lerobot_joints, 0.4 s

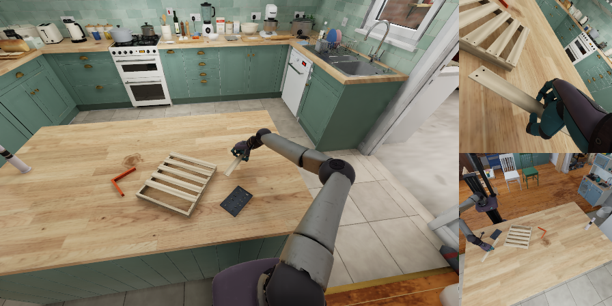R joints 42 85 72 68 -57 43 -36, 699 -5 63, 0 0 -100, 67 74 0, 17, tips 16 25 107, 17 67 108, 6 45 63, -10 43 56, -22 41 51. Torso joints 673. Base. Camera 24 142 801, 70 -9 -71, -13 -99 0
{"j1.pos": 41.8, "j2.pos": 84.7, "j3.pos": 71.8, "j4.pos": 67.5, "j5.pos": -56.7, "j6.pos": 42.8, "j7.pos": -35.9, "grip.pos": 17, "thumb_x.pos": 16.4, "thumb_y.pos": 24.6, "thumb_z.pos": 107.2, "index_x.pos": 17.2, "index_y.pos": 67.2, "index_z.pos": 107.9, "middle_x.pos": 6.3, "middle_y.pos": 45.2, "middle_z.pos": 62.6, "ring_x.pos": -10.0, "ring_y.pos": 43.0, "ring_z.pos": 56.0, "little_x.pos": -21.7, "little_y.pos": 41.4, "little_z.pos": 51.0, "t1.pos": 672.9, "forward.pos": 0.0, "left.pos": 0.0, "turn_left.pos": 0.0}

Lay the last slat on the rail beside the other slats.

{"j1.pos": 38.4, "j2.pos": 86.5, "j3.pos": 76.8, "j4.pos": 70.1, "j5.pos": -55.0, "j6.pos": 50.5, "j7.pos": -48.3, "grip.pos": 2, "thumb_x.pos": 16.6, "thumb_y.pos": 35.5, "thumb_z.pos": 102.9, "index_x.pos": 19.2, "index_y.pos": 55.1, "index_z.pos": 102.4, "middle_x.pos": 6.4, "middle_y.pos": 44.6, "middle_z.pos": 62.9, "ring_x.pos": -10.2, "ring_y.pos": 43.3, "ring_z.pos": 55.8, "little_x.pos": -21.3, "little_y.pos": 41.3, "little_z.pos": 51.2, "t1.pos": 670.2, "forward.pos": 0.0, "left.pos": 0.0, "turn_left.pos": 0.0}
